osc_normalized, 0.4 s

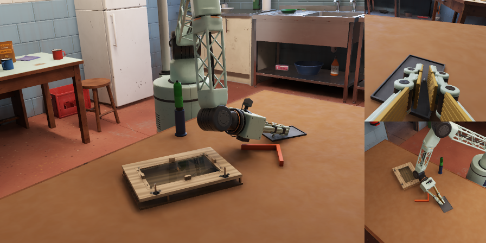R 190 -649 30, 90 26 -36, 28 -96 1, 11. Base. Camera -535 -1809 574, 26 90 -35, 95 -30 -5

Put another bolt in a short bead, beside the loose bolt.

[-0.003, -0.003, -0.021, 0.000, 0.000, 0.000, 0.88, 0.000, 0.000, 0.000]
